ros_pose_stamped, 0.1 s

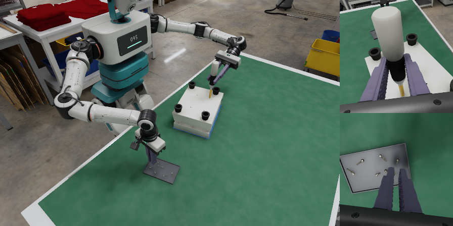R 528 -320 51, 0 2 -100, -100 7 0, 10. L 536 155 228, -9 -88 -46, -100 10 0, 29. Base. Camera 916 -694 840, -45 58 -68, 79 61 0
right_pose: {position: {x: 0.5280, y: -0.3204, z: 0.0513}, orientation: {x: -0.681, y: 0.732, z: 0.008, w: 0.005}}
right_gripper: {position: 0.0099}
left_pose: {position: {x: 0.5355, y: 0.1550, z: 0.2285}, orientation: {x: 0.575, y: -0.633, z: 0.348, w: 0.385}}
left_gripper: {position: 0.0293}
base: {forward: 0.0000, left: 0.0000, turn_left: 0.000}

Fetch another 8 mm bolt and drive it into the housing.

right_pose: {position: {x: 0.5277, y: -0.3205, z: 0.0514}, orientation: {x: -0.682, y: 0.731, z: 0.008, w: 0.005}}
left_pose: {position: {x: 0.5355, y: 0.1551, z: 0.2264}, orientation: {x: 0.574, y: -0.632, z: 0.349, w: 0.385}}
left_gripper: {position: 0.0000}
